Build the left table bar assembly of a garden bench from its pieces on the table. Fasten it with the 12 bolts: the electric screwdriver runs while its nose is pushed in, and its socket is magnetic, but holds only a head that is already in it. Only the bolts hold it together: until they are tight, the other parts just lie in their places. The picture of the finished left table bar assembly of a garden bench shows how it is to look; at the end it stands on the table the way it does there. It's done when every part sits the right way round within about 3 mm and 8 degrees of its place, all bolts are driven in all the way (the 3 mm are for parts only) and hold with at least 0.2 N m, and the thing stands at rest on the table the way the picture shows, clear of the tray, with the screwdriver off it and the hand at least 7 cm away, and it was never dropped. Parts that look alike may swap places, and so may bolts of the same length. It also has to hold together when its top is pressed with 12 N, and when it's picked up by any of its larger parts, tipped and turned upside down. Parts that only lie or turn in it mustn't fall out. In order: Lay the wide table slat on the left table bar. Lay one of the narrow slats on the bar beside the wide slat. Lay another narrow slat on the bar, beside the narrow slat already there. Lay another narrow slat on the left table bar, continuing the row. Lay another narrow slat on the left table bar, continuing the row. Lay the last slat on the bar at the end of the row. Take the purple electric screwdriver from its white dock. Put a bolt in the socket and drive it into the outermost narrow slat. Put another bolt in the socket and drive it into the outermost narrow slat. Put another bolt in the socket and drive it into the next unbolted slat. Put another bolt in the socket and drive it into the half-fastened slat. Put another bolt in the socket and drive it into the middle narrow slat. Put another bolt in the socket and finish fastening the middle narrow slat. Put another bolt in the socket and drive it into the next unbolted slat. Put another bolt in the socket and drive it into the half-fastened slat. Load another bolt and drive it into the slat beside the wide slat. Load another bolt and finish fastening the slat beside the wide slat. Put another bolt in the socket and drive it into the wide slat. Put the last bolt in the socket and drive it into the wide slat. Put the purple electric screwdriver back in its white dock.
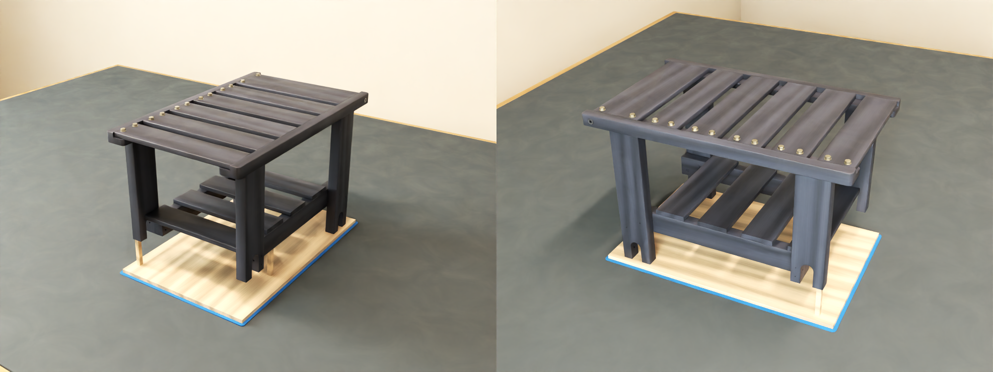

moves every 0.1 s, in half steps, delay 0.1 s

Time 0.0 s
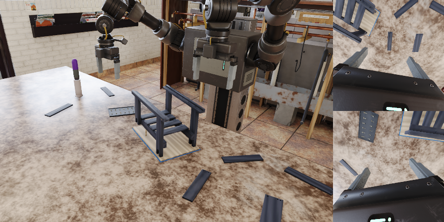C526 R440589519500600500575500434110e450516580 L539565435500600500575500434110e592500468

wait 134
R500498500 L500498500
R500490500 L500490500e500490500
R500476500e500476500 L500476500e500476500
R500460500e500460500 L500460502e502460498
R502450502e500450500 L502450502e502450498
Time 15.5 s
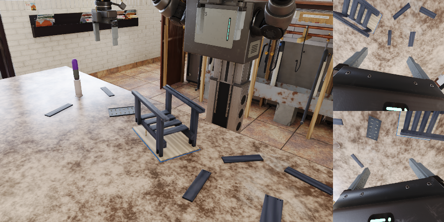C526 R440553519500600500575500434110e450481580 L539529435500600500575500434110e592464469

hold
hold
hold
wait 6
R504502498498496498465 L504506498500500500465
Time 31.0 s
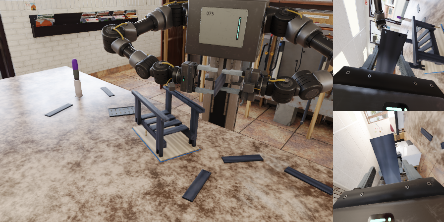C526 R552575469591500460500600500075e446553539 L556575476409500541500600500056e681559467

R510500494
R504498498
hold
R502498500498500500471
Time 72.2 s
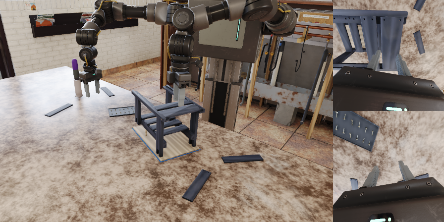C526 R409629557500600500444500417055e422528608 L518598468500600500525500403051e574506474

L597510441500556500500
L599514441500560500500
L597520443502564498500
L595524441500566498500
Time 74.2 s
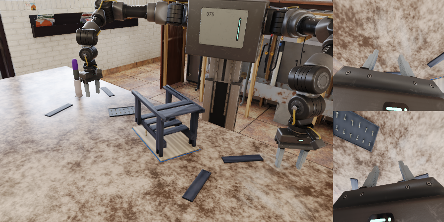C526 R409628557500600500444500417055e422528608 L606628412500600500401500511056e644527450

hold
L500500500
hold
hold
R500500502 B500500497
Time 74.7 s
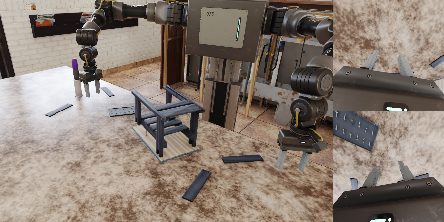C526 R409629557500600500444500417055e422528608 L606628412500600499401500512056e645528450

R498500514500502500500 L488498498500502500500 B500500486
R494500538500506500500 L462498496500506500500 B500500470
R487500570500512500500 L428498495500512500500 B500500453
R487502590500514500500 L410498499500514498500 B500500440
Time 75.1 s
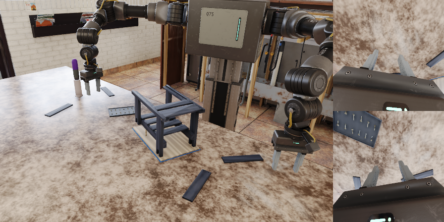C526 R408628571500600501437500422055e425529627 L592628410499600500402499520056e628528445

R493504588498514498500 L412496503500514498500 B500500432
R501502572500510500500 L430498505500510500500 B500500427
R506498546500508500500 L456500506500506500500 B500500428
B500500432
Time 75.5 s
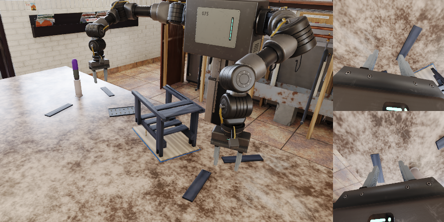C526 R409629621500600500418500443055e443532669 L542628415500600500411500546056e585530443

R502496494500500500500 L506502496 B500500440
R494500470500494500500 L528500490500496502500 B500500453
R486500448500490500500 L550500482500492502500 B500500468
R479498426502488500500 L574500473500488500500 B500500485
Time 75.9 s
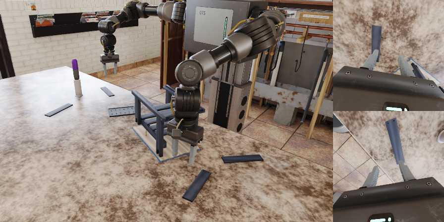C526 R417629647501600499410500455055e454531685 L517628423500600500419500559056e569529442

R477496412502486500500 L586502467500486500500
R479496420500488500500 L578502471500486500500
R487498444500492500500 L554502483500490502500
R492500474 L528498494
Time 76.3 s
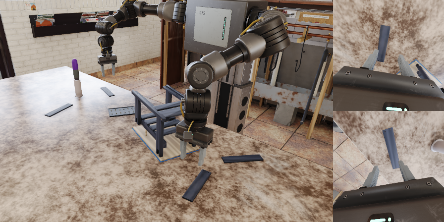C526 R413628634501600500414501449055e446529674 L529628418500600500415500553056e581528437

R496502492500498502500 L510496500500498500500
hold
hold
hold
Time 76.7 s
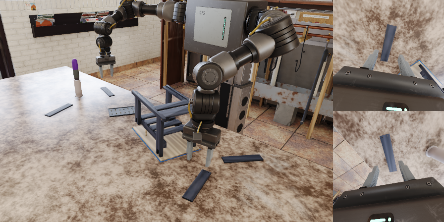C526 R412629632500600500414500448055e445529673 L531628418500600500415500552056e583528436

hold
hold
hold
hold
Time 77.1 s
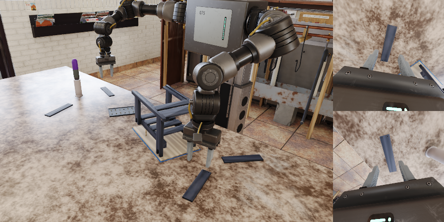C526 R412628631500600500414500448055e445529673 L532628418500600500414500552056e583528436

hold
hold
hold
hold
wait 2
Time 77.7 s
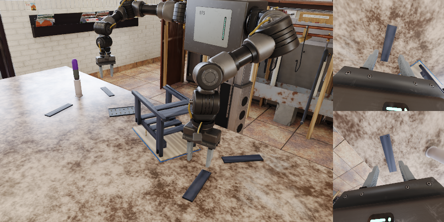C526 R412629632500600500414500448055e445529673 L532628418500600500414500552056e583528436

hold
L500506500
L502518500
L502540502
L502564502
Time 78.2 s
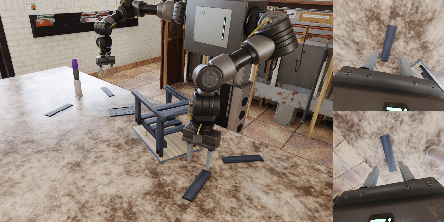C526 R412628632500600500414500448055e445529673 L532631418500600500415500552056e582531436

L502582502
L502588502
L502578502
L502560500
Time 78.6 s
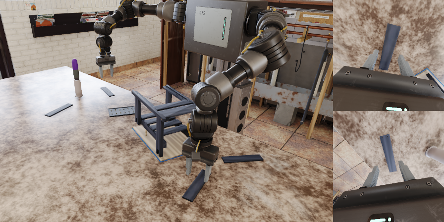C526 R412629631500600500414500448055e445529673 L532648418500600500414500552056e579542438

L500540498
L500526498
L498516498
L500510498
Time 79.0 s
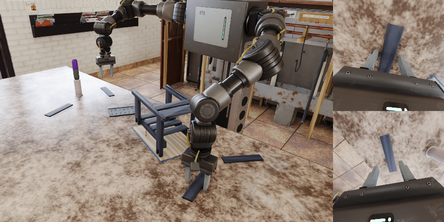C526 R412628632500600500414500448055e445529673 L532654418500600500414500552056e577547440

hold
hold
L502502500500500500471
hold
hold
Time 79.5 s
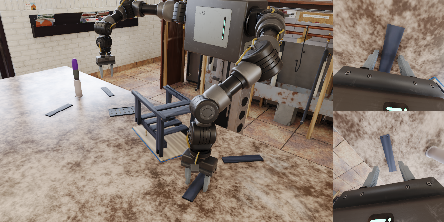C526 R412629632500600500414500448055e445529673 L532654418500600500415500552051e576547440

hold
hold
hold
hold
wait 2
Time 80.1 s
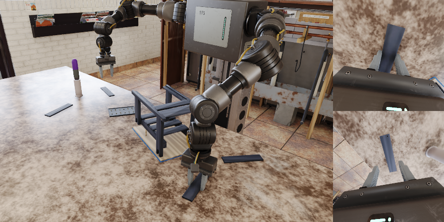C526 R412629632500600500414500448055e445529673 L532654418500600500415500552037e576547440

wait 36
L502496498
L502484500
L500460506500502500500
L500432520500506500500
L498408534500510500500
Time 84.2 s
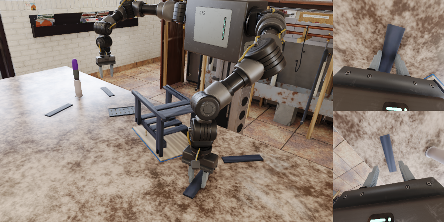C526 R412628631500600500414500448055e445529673 L532648419500600499415500553037e579542438

L500400546502512500500e528422484
L497400554502512500500
L497400560502514500500
L499404564500516498500
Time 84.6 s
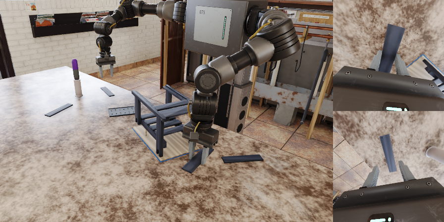C526 R412628631500600500414500448055e445528673 L532630428499600500419499559037e584530436

L501404568500518498500
L501410570502516498500
L497412574502518500500
L489418580502518498500e488440514
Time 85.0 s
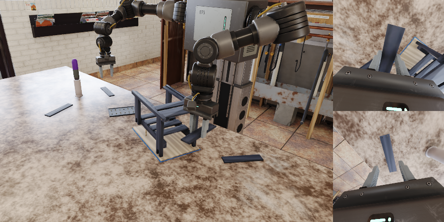C526 R412629632500600500414500448055e445528673 L532610443499600499428500569037e588516435

L479422584502518498500
L469430588502518498500
L459438592502518500500e444440533
L451452594500518498500
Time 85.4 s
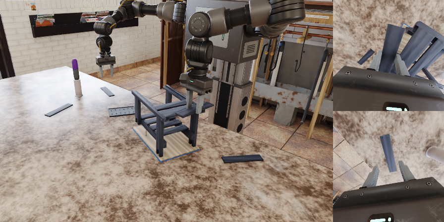C526 R412628632500600500414500448055e445529673 L527596460499600500437500578037e581505440

L441466591500516498500e420456547
L433482589502516500500
L425490587502516500500
L423504583500514500500
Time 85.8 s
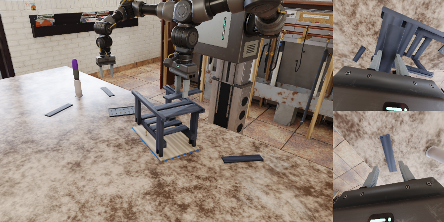C526 R412629632500600500414500448055e445529673 L515591478500600500446500584037e565499450

L431520577500512500500
L445532565500510502500e432520543
L470538538
L488534516
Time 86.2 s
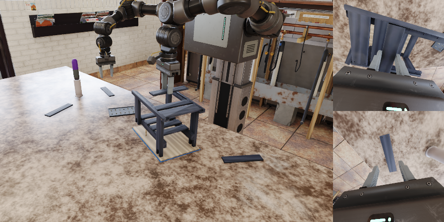C526 R412629632500600500414500448055e445529673 L504596491500600500452500588037e551502459

L498520504
hold
hold
hold
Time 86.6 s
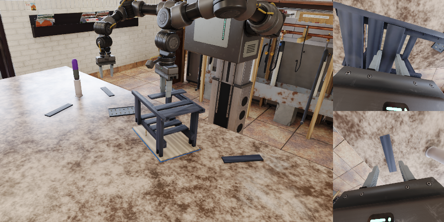C526 R412628631500600500414500448055e445529673 L504599491500600500452500588037e550504459

hold
hold
hold
hold
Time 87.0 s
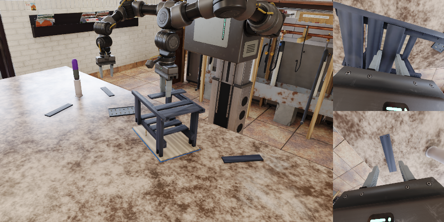C526 R412628632500600500414500448055e445529673 L504599491500600500452500588037e550504459

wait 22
L500502500
L502512500502502496500
L504520502504502494500
L504526504504500494500
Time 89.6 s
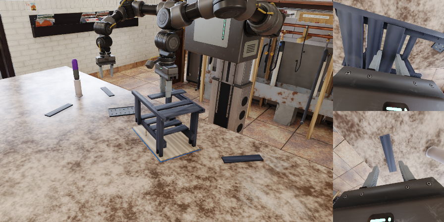C526 R412628632500600500414500448055e445529673 L504599491500600500452500588037e549505459

L502526504504500494500
L500520502
L498512500
L498508498
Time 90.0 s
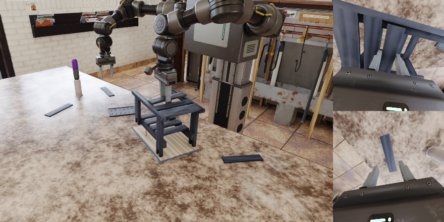C526 R412629632500600500414500448055e445529673 L504604492505600503452500588037e547509460

L496506498
L496504498
L496504498
L496502496
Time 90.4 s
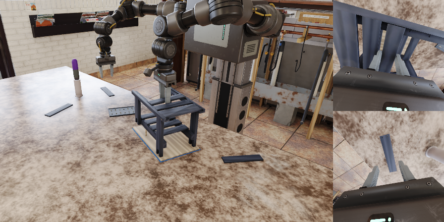C526 R412628632500600500414500448055e445529673 L503605492504600503452500588037e547510460

L496502496500500500500
L496502496498500504500
L496504496496500506500
L498504496496500508500
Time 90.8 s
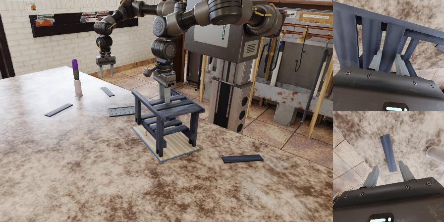C526 R412628632500600500414500448055e445529673 L503606491503600502453500588037e547510460

hold
L500502496498498504500
L502500494
L502502494
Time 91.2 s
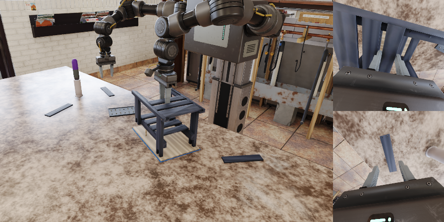C526 R412628632500600500414500448055e445529673 L503606491501600501452500588037e548510459

hold
L504502496
hold
L502502500
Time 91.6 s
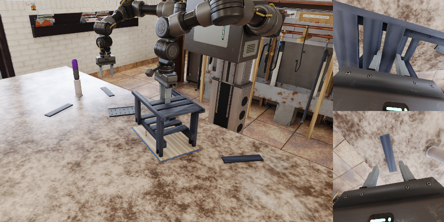C526 R412629632500600500414500448055e445529673 L503606491500600501452499588037e548510459

L500504502500502500514
L498504504500502500503
hold
hold
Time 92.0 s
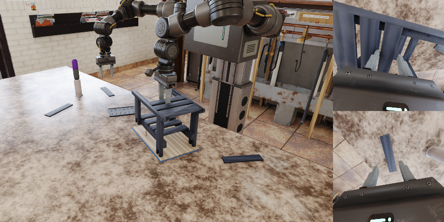C526 R412629632500600500414500448055e445529673 L503607492500600501453499588049e548510459

L504502494
hold
hold
hold
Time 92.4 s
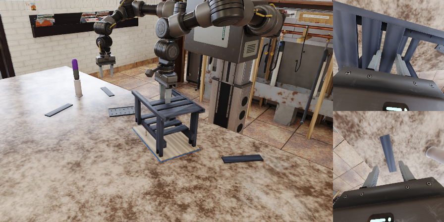C526 R412628631500600500414500448055e445529673 L503607491500600501453500588040e548510459

hold
hold
hold
hold
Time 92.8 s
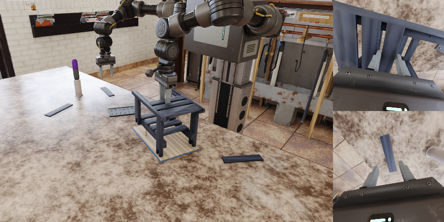C526 R412628632500600500414500448055e445529673 L503607491500600500453500588040e548510459

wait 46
R500502500
R500514500 L504498502
R500534498 L510498506
R500570498 L520496510
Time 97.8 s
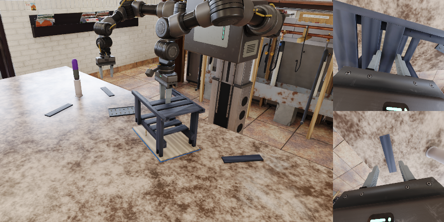C526 R412632631500600500414500448055e444530672 L504607492500600500452500588040e548510459

R498598496e484544468 L528492514
R500602498 L532490516e512484494
R500586498498498500500e490544470 L534488518
R500554498 L530480518
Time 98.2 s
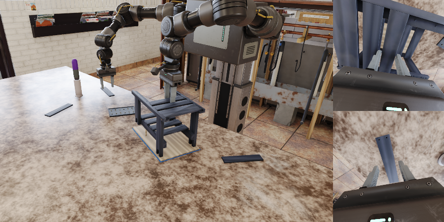C526 R412649630501600500415501448055e441537664 L510604495500600500453500588040e550507458

R504538500 L526482514
R500516498 L514472508
R500506498 L504466502
R500504500 L500464500
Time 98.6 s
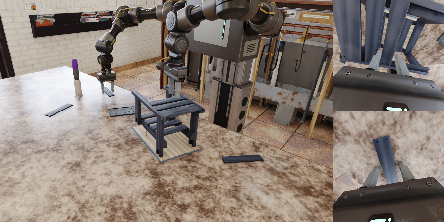C526 R412654631500600500415500447055e441541663 L513600497500600500453500588040e552504457

L500468500
L500478500
hold
L498498500
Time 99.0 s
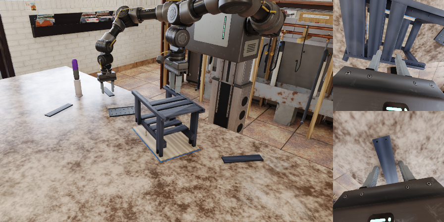C526 R412654630500600500415500447055e441541663 L513595497500600500453500588040e553501457

R500504500500500500471
hold
hold
hold
hold
